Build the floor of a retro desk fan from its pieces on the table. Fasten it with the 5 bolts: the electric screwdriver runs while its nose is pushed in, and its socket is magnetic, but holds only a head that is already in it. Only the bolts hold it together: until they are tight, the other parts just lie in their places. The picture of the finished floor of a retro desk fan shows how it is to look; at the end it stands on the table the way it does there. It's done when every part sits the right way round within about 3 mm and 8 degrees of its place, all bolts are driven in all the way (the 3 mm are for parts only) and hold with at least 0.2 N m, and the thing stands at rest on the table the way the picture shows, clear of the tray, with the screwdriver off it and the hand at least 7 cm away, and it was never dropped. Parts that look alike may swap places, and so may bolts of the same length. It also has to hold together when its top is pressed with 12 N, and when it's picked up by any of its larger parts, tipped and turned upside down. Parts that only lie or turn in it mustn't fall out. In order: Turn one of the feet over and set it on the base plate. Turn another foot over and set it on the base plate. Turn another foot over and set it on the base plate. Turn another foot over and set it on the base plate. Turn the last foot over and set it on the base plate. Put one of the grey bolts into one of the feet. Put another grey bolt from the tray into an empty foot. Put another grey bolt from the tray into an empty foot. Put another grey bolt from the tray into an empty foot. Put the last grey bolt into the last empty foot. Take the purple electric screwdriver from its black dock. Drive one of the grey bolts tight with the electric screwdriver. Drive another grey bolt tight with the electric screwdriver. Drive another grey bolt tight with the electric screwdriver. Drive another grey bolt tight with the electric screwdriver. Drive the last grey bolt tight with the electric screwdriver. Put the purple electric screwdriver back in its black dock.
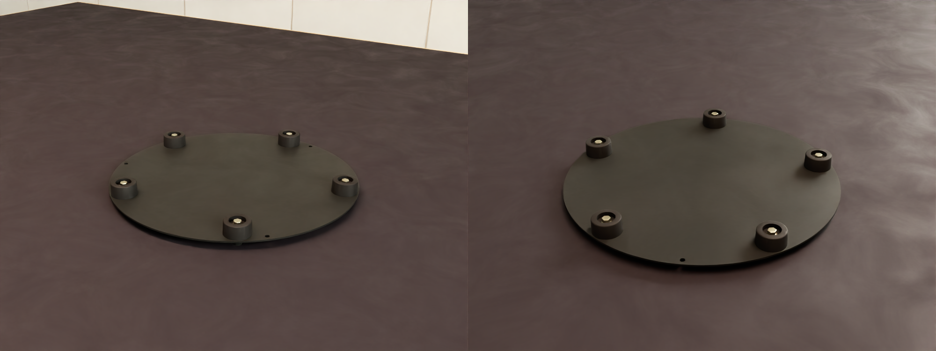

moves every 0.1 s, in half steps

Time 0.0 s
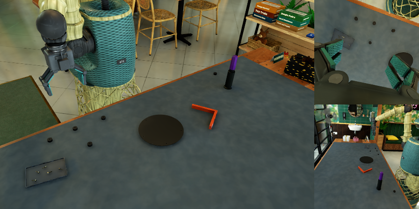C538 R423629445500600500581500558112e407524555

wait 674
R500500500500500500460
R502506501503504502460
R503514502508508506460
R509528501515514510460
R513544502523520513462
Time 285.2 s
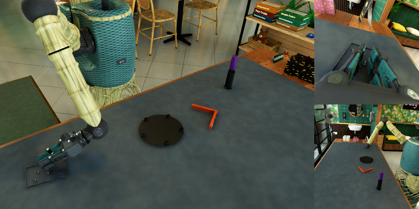C538 R400694413417536457454500589013e402570481

R496504507
R496508507
R498512506500502500500
R501512503e498510492
R502508501
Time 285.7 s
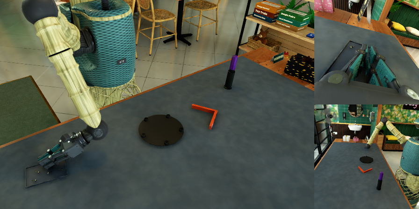C538 R399696414417536458455500589008e402572479

R500504500
hold
R500500500500500500497
hold
hold
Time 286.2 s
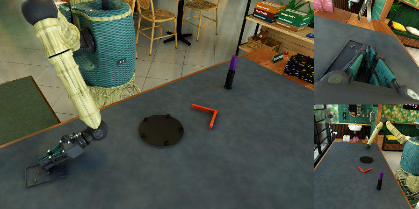C538 R399697414417536458455500589007e402572479

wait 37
R502498501
R503492502500498500500
R508482506502494497500
R520470513506490492500
R536464522507484486500e460458531
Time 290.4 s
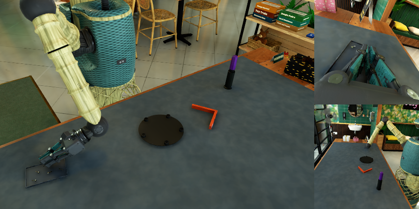C538 R401694415420539455451500587006e400568482

R555462530512476479500
R569464534517468475500e435452543
R576468537521466476500e425462539
R579474537524464475500
R580480535527462475500e422484527
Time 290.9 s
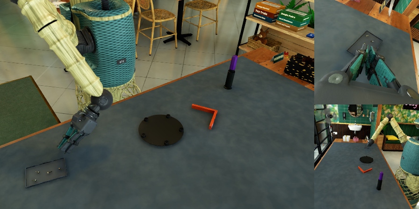C538 R420685425445563444428500570006e383557493

R583482534528462476500
R583486537529462479500e429506508
R586490537530462481500
R586494537533460484500e447524488
R587498535535460485500
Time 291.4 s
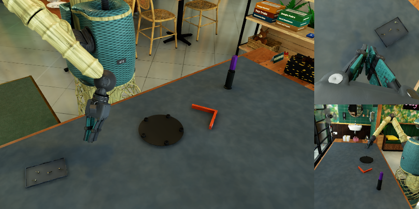C538 R443681435479585451408499539006e366558494

R591504533536462486500e475540466
R595506531536462490500
R596510533536462493500e508550452
R597512535538462494500
R596518533538462497500
